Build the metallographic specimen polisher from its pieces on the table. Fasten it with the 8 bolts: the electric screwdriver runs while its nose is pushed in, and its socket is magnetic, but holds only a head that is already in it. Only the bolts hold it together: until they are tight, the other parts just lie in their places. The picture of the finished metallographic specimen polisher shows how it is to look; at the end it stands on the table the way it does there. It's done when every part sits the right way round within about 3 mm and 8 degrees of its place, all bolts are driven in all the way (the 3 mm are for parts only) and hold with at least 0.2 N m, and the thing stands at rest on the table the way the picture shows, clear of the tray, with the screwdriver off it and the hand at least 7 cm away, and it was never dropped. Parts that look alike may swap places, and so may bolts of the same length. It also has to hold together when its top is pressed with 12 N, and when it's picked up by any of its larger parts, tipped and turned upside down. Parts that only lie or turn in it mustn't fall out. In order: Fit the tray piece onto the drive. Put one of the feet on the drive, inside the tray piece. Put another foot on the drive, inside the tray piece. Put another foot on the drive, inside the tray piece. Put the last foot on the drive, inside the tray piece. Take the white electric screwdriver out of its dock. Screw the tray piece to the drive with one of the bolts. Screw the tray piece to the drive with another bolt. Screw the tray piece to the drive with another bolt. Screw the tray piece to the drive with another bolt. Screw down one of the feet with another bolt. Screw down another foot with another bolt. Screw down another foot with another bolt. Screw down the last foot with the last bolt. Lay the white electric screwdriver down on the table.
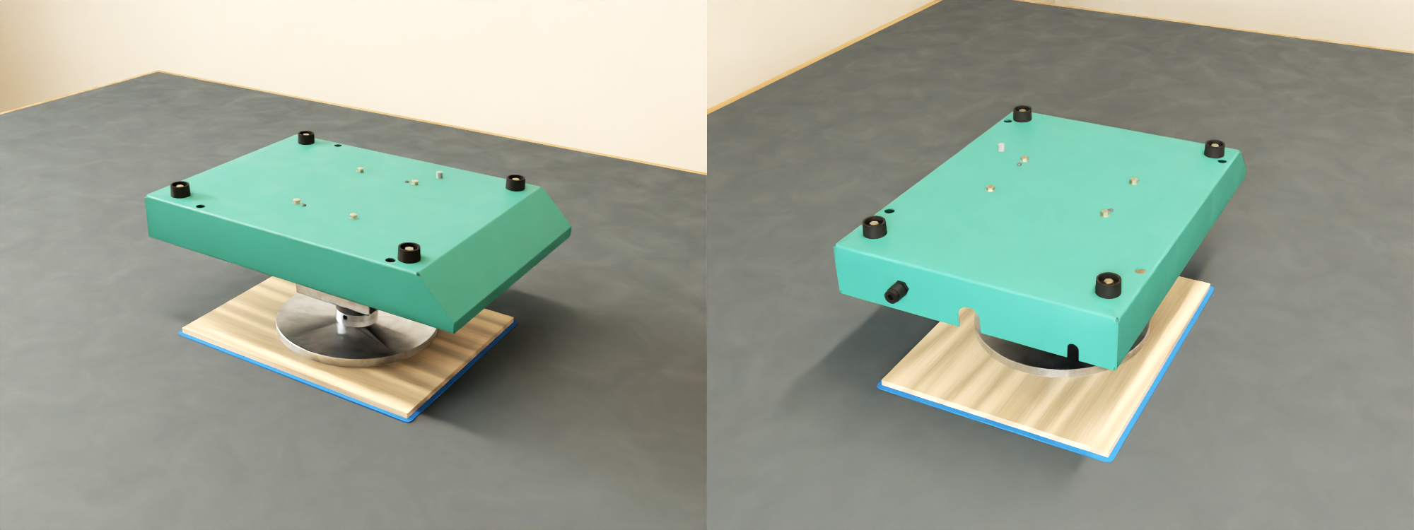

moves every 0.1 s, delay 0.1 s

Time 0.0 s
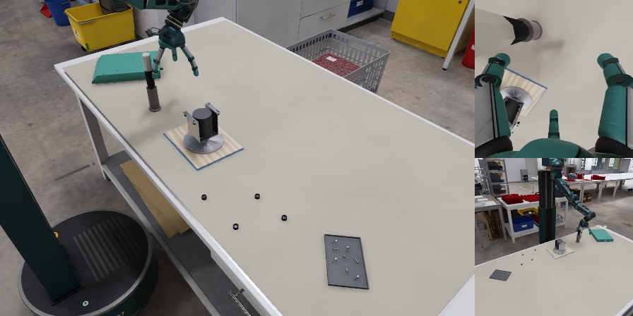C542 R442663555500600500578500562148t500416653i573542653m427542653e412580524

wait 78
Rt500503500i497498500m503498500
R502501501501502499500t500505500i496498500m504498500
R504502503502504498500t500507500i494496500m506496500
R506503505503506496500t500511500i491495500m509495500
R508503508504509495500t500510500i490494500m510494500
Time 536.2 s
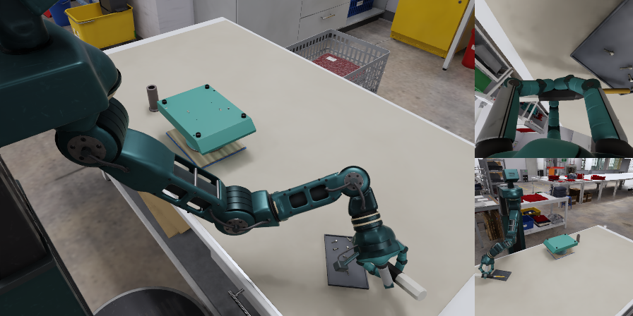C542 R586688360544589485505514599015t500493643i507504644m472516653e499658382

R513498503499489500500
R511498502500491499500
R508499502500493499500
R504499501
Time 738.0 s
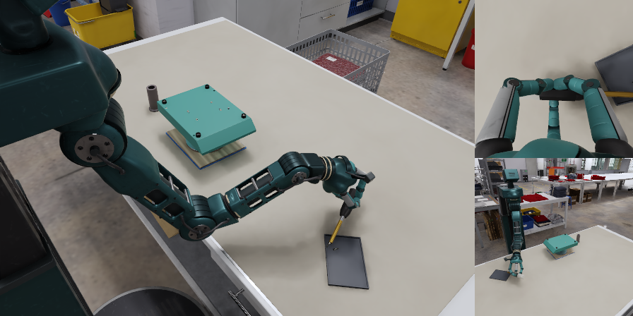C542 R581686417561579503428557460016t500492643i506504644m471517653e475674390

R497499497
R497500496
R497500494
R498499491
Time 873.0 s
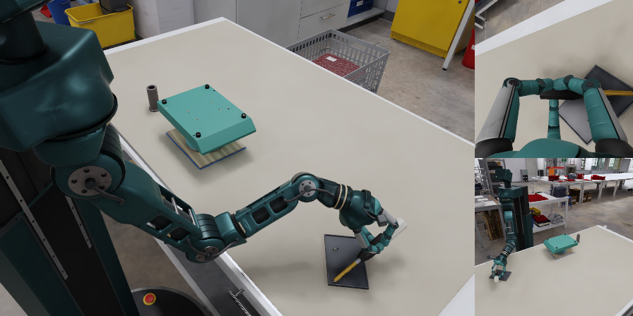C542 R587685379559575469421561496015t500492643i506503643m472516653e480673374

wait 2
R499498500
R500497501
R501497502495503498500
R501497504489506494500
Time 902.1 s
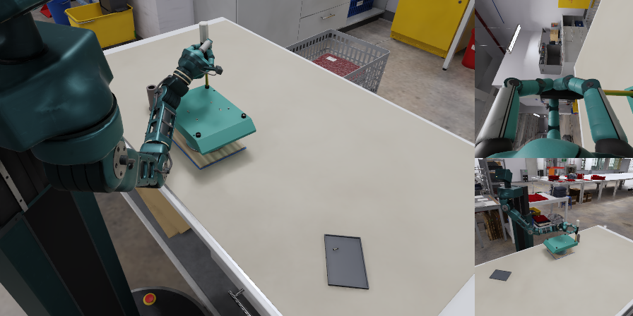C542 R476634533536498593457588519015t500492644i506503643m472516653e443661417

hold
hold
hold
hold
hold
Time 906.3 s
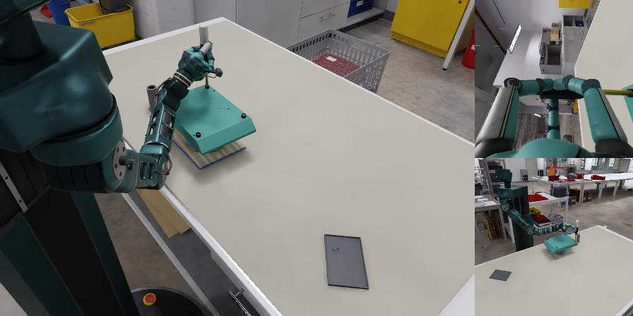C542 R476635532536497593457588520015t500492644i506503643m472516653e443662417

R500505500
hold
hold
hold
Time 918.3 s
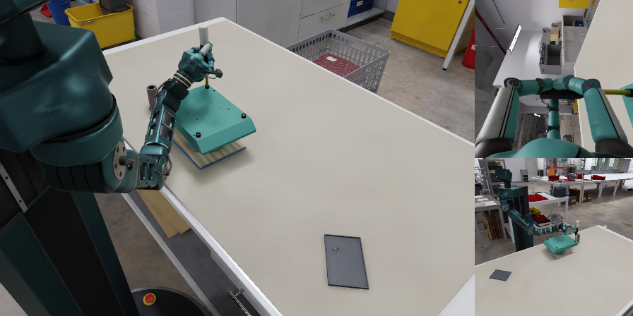C542 R475636532537497593457588520016t500491644i506504644m471517653e443662417

hold
hold
hold
hold
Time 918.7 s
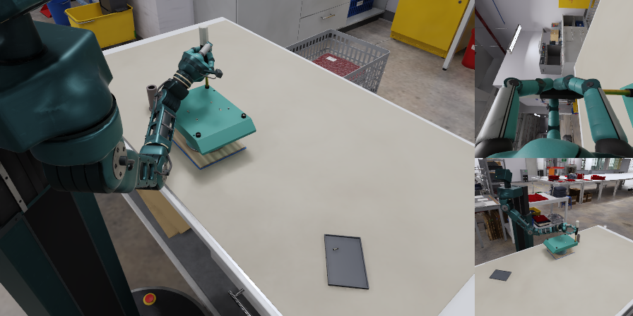C542 R475636532537497593457588520016t500491644i506504644m471517653e443662417

hold
hold
hold
hold
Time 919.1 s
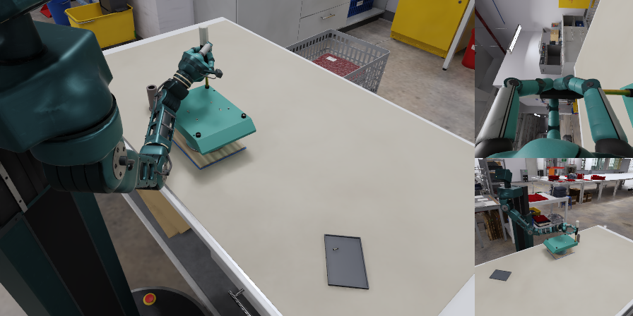C542 R475636532537497593457588520016t500491644i506504644m471517653e443662417

hold
hold
hold
hold
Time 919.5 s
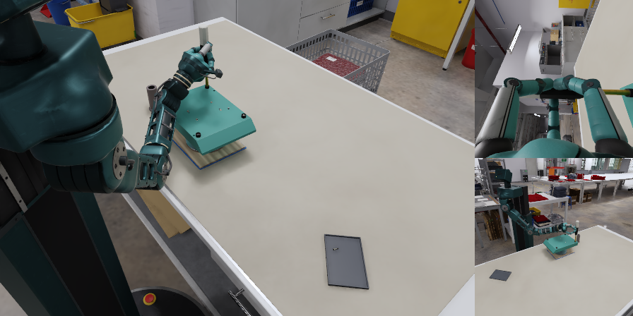C542 R475636532537497593457588520016t500491644i506504644m471517653e443662417

hold
hold
hold
hold
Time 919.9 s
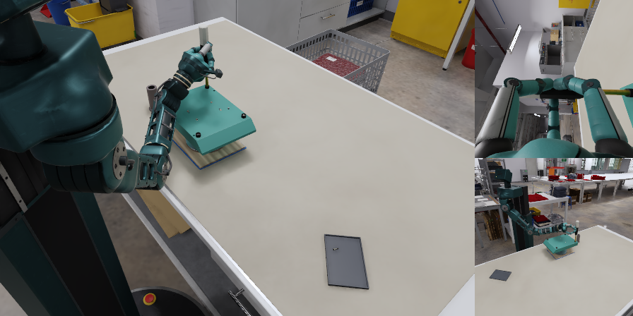C542 R475636532537497593457588520016t500491644i506504644m471517653e443662417

hold
hold
hold
hold
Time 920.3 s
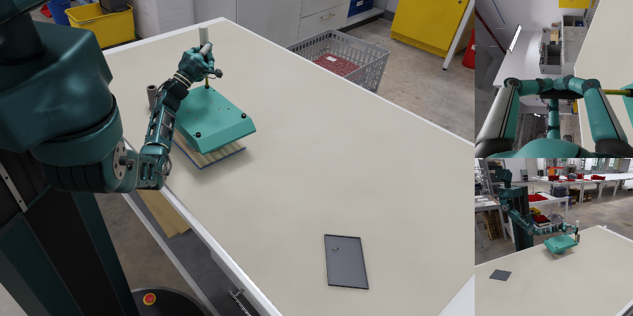C542 R475636532537497593457588520016t500491644i506504644m471517653e443662417

hold
hold
hold
hold
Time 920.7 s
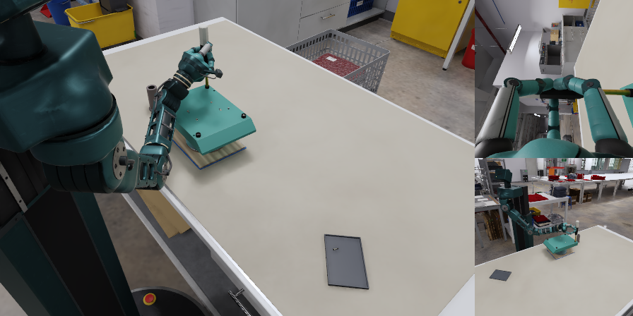C542 R475636532537497593457588520016t500491644i506504644m471517653e443662417

hold
hold
hold
hold
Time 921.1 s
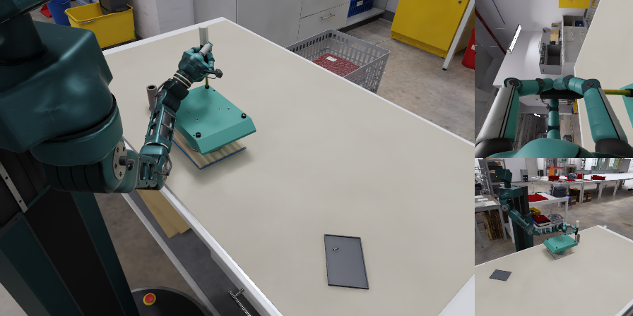C542 R475636532537497593457588520016t500491644i506504644m471517653e443662417

hold
hold
hold
hold
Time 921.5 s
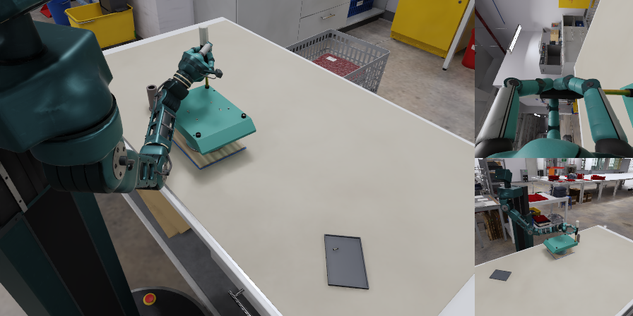C542 R475636532537497593457588520016t500491644i506504644m471517653e443662417

hold
hold
hold
hold
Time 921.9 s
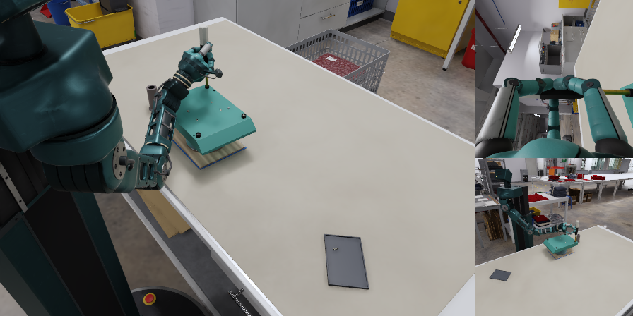C542 R475636532537497593457588520016t500491644i506504644m471517653e443662417

hold
hold
hold
R500503501
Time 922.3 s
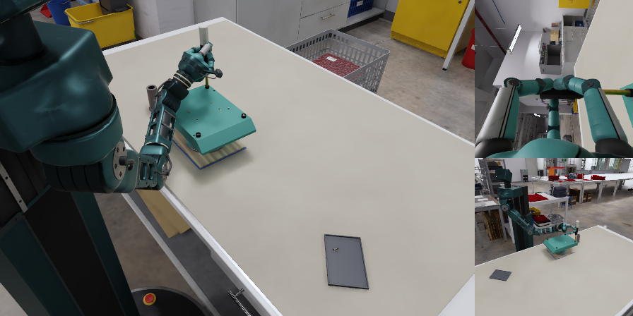C542 R475636532537497593457588520016t500491644i506504644m471517653e443662417

R500500501
R501495500
R503490499499501500500
R508485494501503500500i487493490
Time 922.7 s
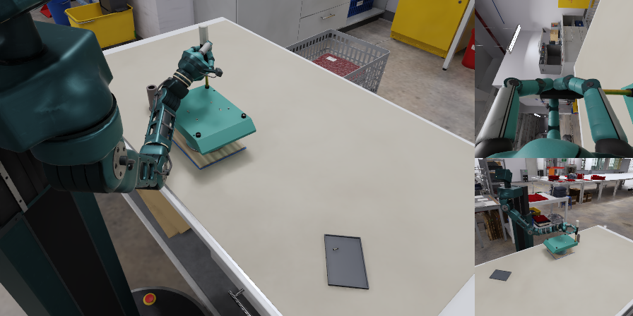C542 R475635532536498593457588519016t500491644i506504644m471517653e443662417

R513480488502505499500
R519486480502507499500
R525490474502509499500
R530496470502511499500
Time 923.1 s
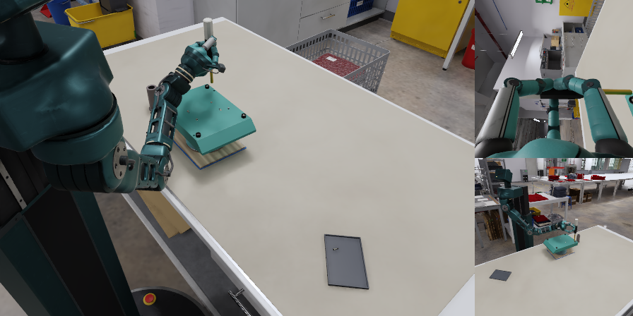C542 R481629527543497590459588523016t500491644i506504644m471517653e444663416

R533499468503513499500
R534501466503513499500
R533500464503513499500
R532501462502513500500
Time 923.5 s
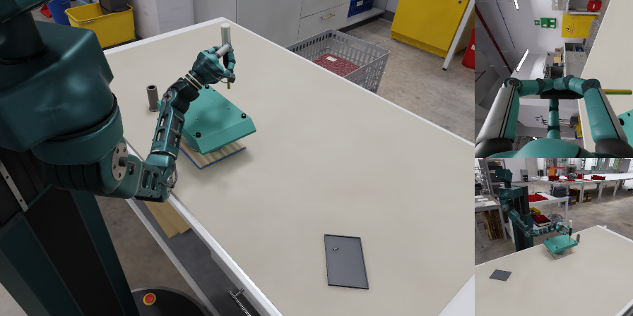C542 R496628514558493581465588532016t500491644i506504644m471517653e447667410

R531502462502513500500
R531503461502513500500
R529505461501513500500
R528506460501513501500
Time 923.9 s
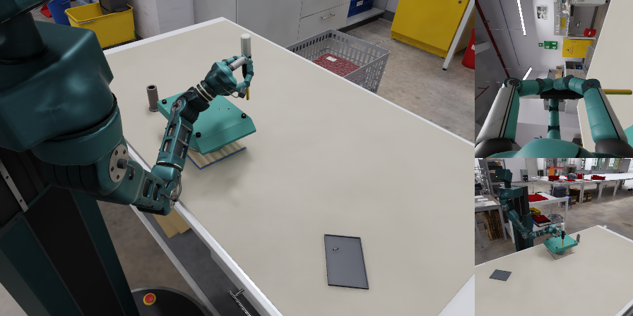C542 R510629497572491568472587541016t500491644i506504644m471517653e450671403

R527506459501513501500
R526505459501513501500
R525505459501513501500
R525506459501513501500
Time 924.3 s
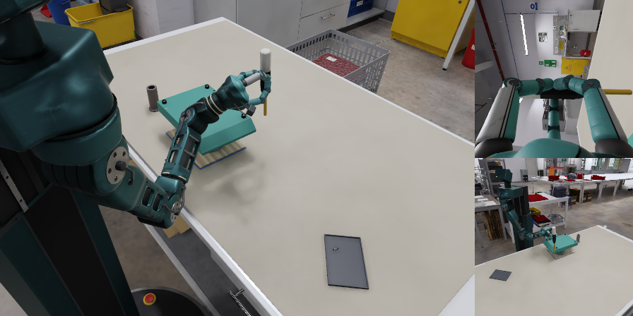C542 R522632479584491553480586546016t500491644i506504644m471517653e452675397

R525507459500513501500
R524508457500513501500
R522509456500513501500
R521509456500513501500
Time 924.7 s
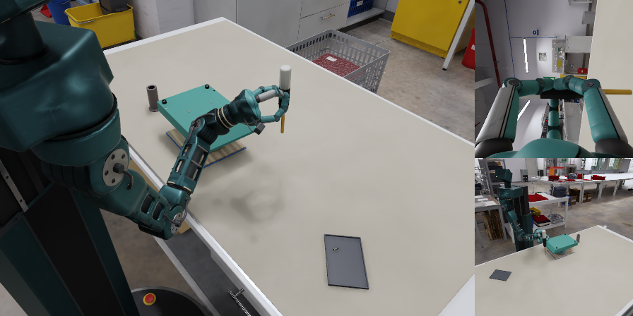C542 R534635460593493536487586550016t500491644i506504644m471517653e453677391

R520509457500513501500
R520511457500513501500
R519512457500512502500
R519512456500512502500
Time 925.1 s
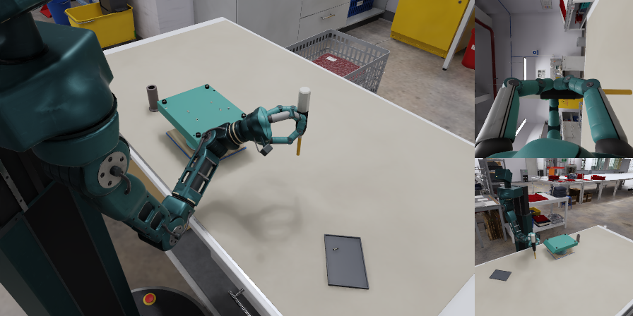C542 R543640440598494518496586551016t500491644i506504644m471517653e455679385

R518511456500513501500
R518512455500513501500
R517512455500513502500
R516511456500513502500
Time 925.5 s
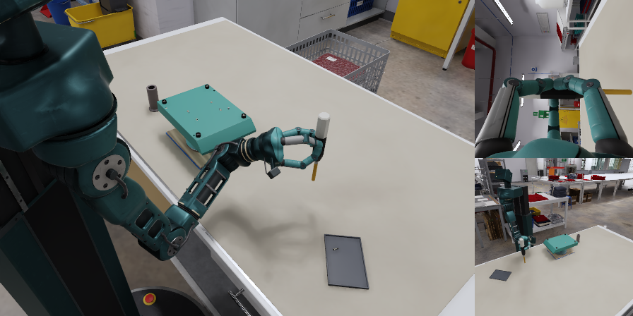C542 R551646421600497499503586551016t500491644i506504644m471517653e456680379

R515511457499512502500
R514512456499512503500
R514512456500512503500
R513512460500512502500
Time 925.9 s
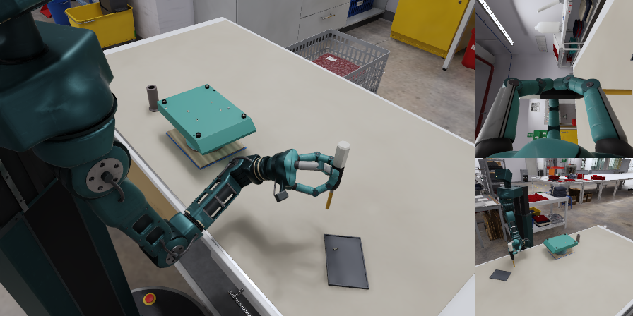C542 R558651401598500481509587549016t500491644i506504644m471517653e457681376

R511513465500510502500
R508512473500508501500
R505511479500506501500
R503509487
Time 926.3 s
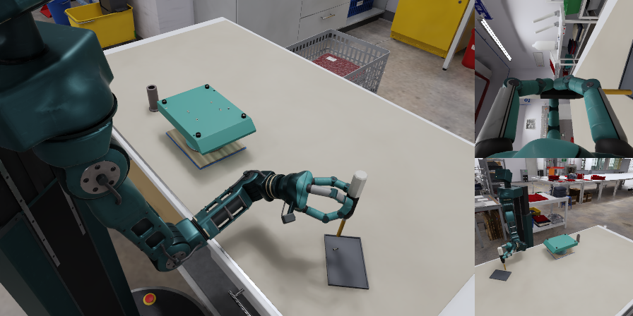C542 R563657385594503467514587547016t500491644i506504644m471517653e459681373

R501508494500501501500
R500505498500501500500
R500501500
hold
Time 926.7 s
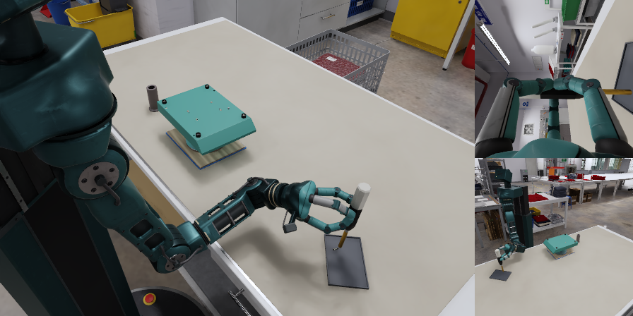C542 R564661381593503464515587546016t500491644i506504644m471517653e459681373

hold
hold
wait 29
R499502500
R497509499
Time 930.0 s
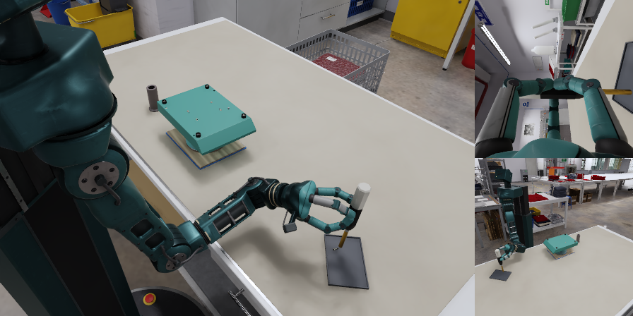C542 R564661381593503463515587546016t500491644i506504644m471517653e460681373

R496513499
R498512499
R499508499
R499505499
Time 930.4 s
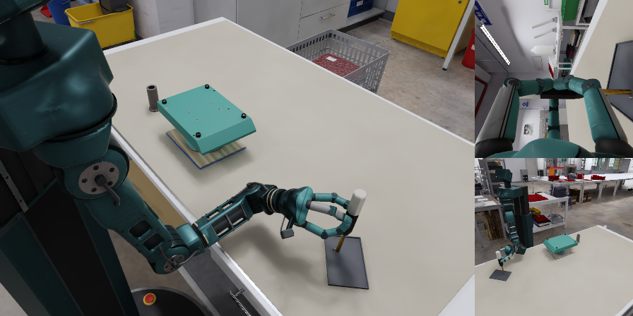C542 R563666381593503463515587546016t500491644i506504644m471517653e458681372

R499502501
R499500502
R499499503
R497499503
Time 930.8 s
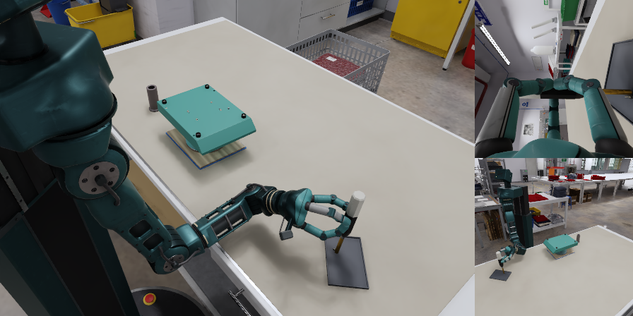C542 R563667381593503463515587546016t500491644i506504644m471517653e458681372

R496499504
R497499505
R498500506
R498500506
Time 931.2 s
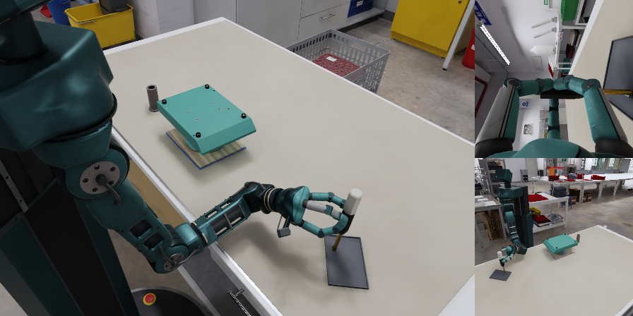C542 R562667383593503463515587546016t500491644i506504644m471517653e458681373

R499499506
R500499505
R500499505
R500499505
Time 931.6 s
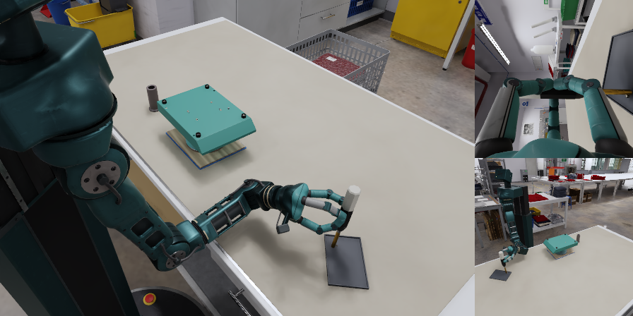C542 R562667386593503463515587546016t500491644i506504644m471517653e459681374

R501499505
R502499505
R502499505
R503499505
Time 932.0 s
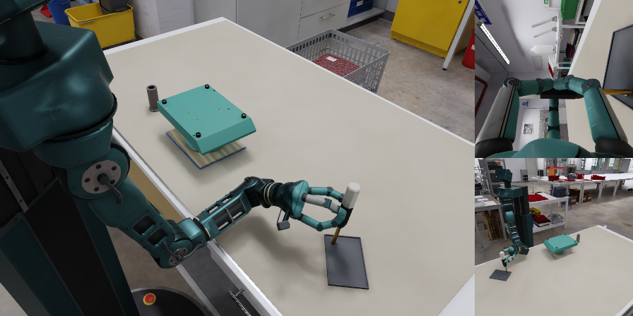C542 R562667388593503463515587546016t500491644i506504644m471517653e460680375

R503499503
hold
R499499500
R498498500
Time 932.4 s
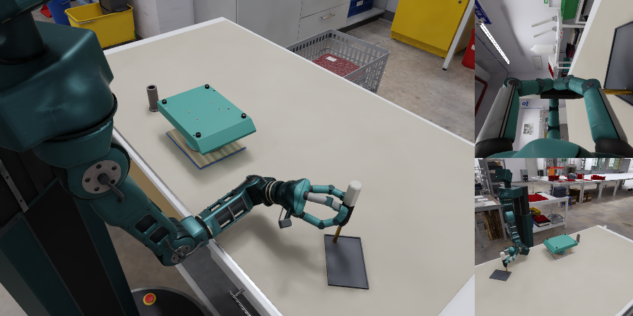C542 R563667389593503463515587546016t500491644i506504644m471517653e461680376

R497496499
R498494499
R499492500
R500491500
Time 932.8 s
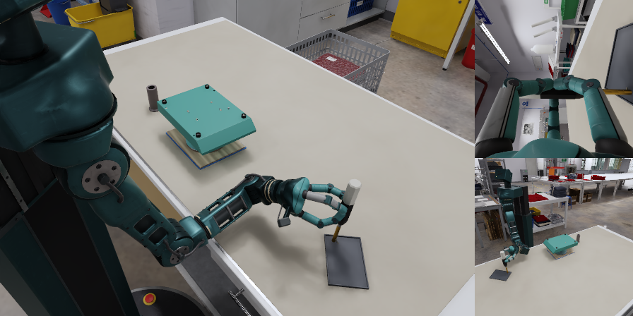C542 R562665389593503463515587546016t500491644i506504644m471517653e461680376

R500490500
R500489500
R500490500
hold
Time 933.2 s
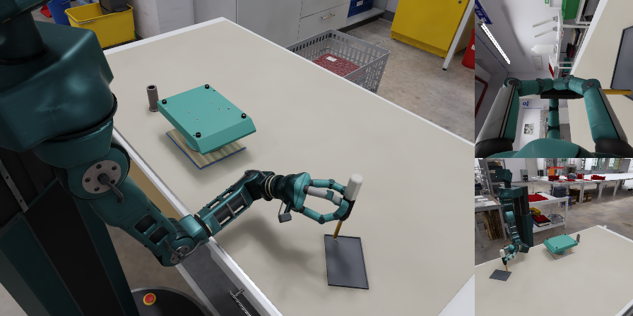C542 R563661389593503463515587546016t500491644i506504644m471517653e461680376

hold
hold
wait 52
R500500500502500500500
R501500501505500499500
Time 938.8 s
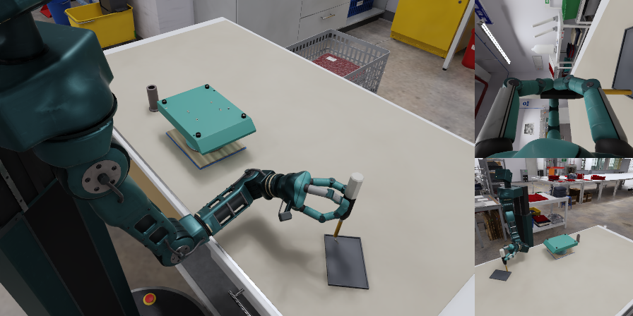C542 R563661389593503463515587546016t500491644i506504644m471517653e461680376

R502500501508500499500
R502501501511500499500
R502502503515500499500
R503503504517500499500
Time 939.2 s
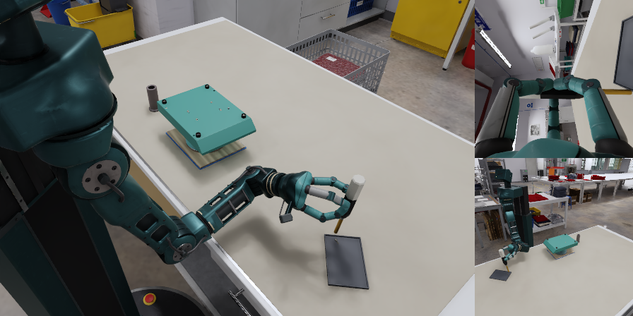C542 R563661389593507464516582556016t500491644i506504644m471517653e462679378

R504503505518501499500
R504504505519501499500
R503505505519501499500
R503505505519501499500
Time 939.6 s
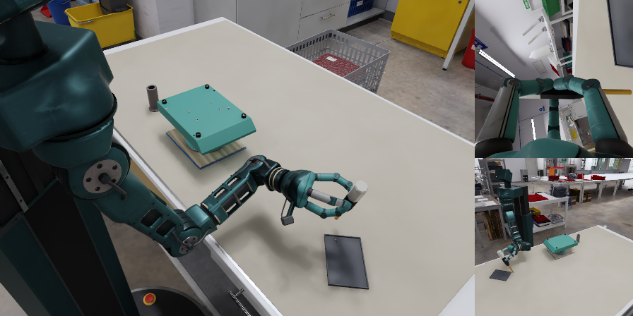C542 R565663391593515466518563575016t500491644i506504644m471517653e465677381

R503505504519501499500
R504505504519501499500
R504506505519501499500
R503506505519501499500
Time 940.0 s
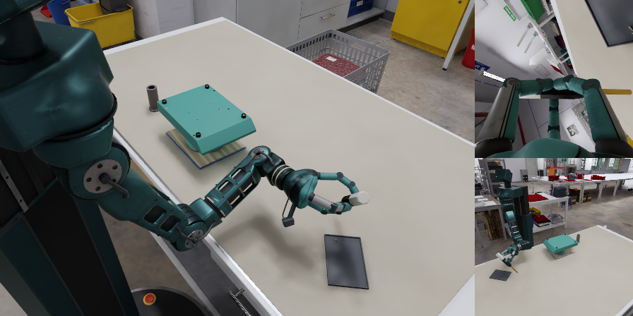C542 R567666393593522470520539590016t500491644i506504644m471517653e468675384

R502506504519502499500
R502506504519502499500
R503506505519501499500
R503506506519502499500
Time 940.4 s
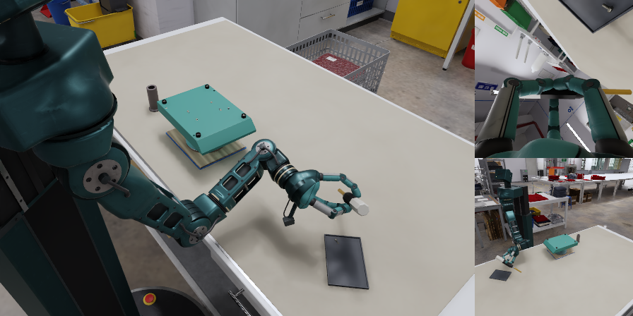C542 R568670396593529475522512597016t500491644i506504644m471517653e471674386

R503506506519502499500
R503506505519502499500
R503506505519502499500
R503505506518502500500
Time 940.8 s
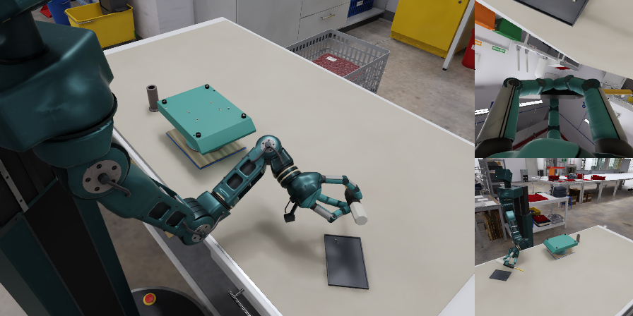C542 R569673398592533482525483595016t500491644i506504644m471517653e473673386

R503505505518502500500
R502505505519503499500
R502506506519503499500
R502505506519503500500
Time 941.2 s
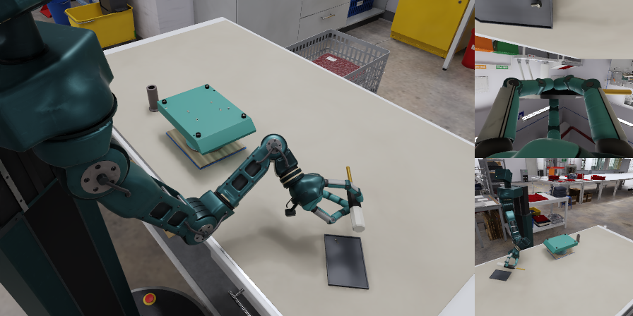C542 R571676401592537488528458586016t500491644i506504644m471517653e474672386

R501504506519503500500
R501503506519503500500
R501504506518503500500
R501503506518503501500
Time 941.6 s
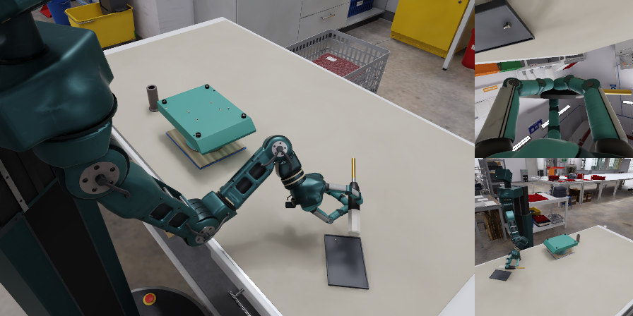C542 R572678404592539494532435569016t500491644i506504644m471517653e476672385

R500503506518503501500
R500502506519504501500
R499502506519504501500
R499501506518504502500
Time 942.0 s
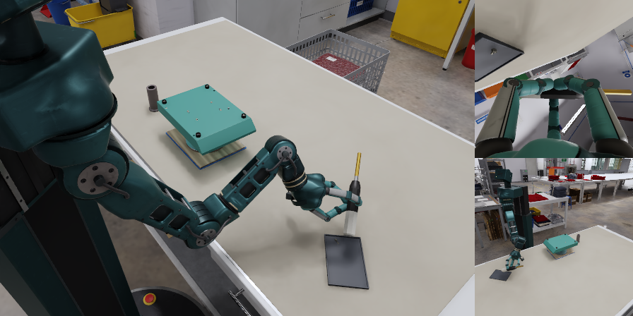C542 R572680407591541500536419546016t500491644i506504644m471517653e477672383

R499500506518504502500
R499499506518504502500
R497499506518504503500
R497498506518505504500
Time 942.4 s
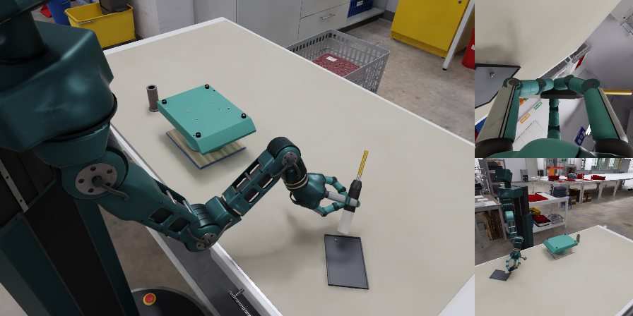C542 R572681410590543506541411520016t500491644i506504644m471517653e477673381

R497498505518505504500
R496498505518505504500
R495498505517505504500
R495497505517504504500
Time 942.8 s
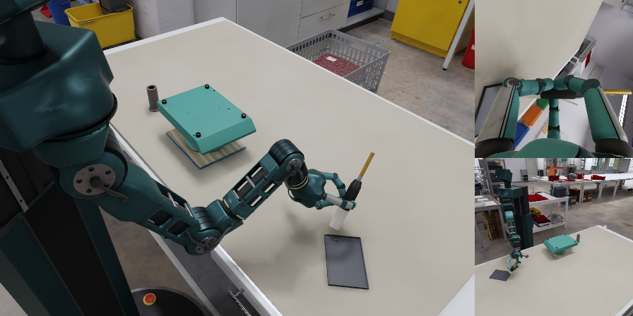C542 R570680413588547511547412492016t500491644i506504644m471517653e478673379

R495498505518504505500
R495498504518505505500
R494498504517505505500
R494498504516505506500
